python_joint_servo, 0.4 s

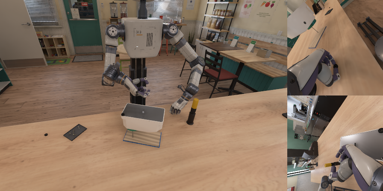R joints 18 12 -1 109 63 -76 77, 555 -78 309, 1 100 -4, 82 -3 -58, 19, tips 17 23 106, 17 71 108, 6 44 74, -10 40 66, -22 39 59. L joints 26 42 -53 90 75 -50 -50, 463 160 -3, 0 0 -100, -26 96 0, 5, tips 18 -32 106, 18 -60 107, 7 -44 67, -10 -41 60, -21 -40 54. Torso joints 764. Base. Camera 1192 -284 687, -81 22 -55, 25 97 2
right.servo_j([0.312, 0.211, -0.023, 1.899, 1.102, -1.321, 1.350])
right.gripper.move(0.019)
right.move_thumb(0.017, 0.023, 0.106)
right.move_index(0.017, 0.071, 0.108)
right.move_middle(0.006, 0.044, 0.074)
right.move_ring(-0.010, 0.040, 0.066)
right.move_little(-0.022, 0.039, 0.059)
left.servo_j([0.459, 0.739, -0.932, 1.577, 1.317, -0.874, -0.875])
left.gripper.move(0.005)
left.move_thumb(0.018, -0.032, 0.106)
left.move_index(0.018, -0.060, 0.107)
left.move_middle(0.007, -0.044, 0.067)
left.move_ring(-0.010, -0.041, 0.060)
left.move_little(-0.021, -0.040, 0.054)
torso.move(0.764)
base.move(0.000, 0.000, 0.000)

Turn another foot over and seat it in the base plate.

right.servo_j([0.312, 0.225, -0.006, 1.893, 1.125, -1.328, 1.339])
right.move_index(0.016, 0.071, 0.107)
right.move_middle(0.006, 0.044, 0.073)
left.servo_j([0.462, 0.742, -0.932, 1.586, 1.314, -0.879, -0.865])
left.gripper.move(0.002)
left.move_thumb(0.019, -0.033, 0.105)
left.move_index(0.018, -0.057, 0.106)
left.move_middle(0.007, -0.044, 0.066)
left.move_ring(-0.010, -0.041, 0.059)
left.move_little(-0.021, -0.041, 0.053)
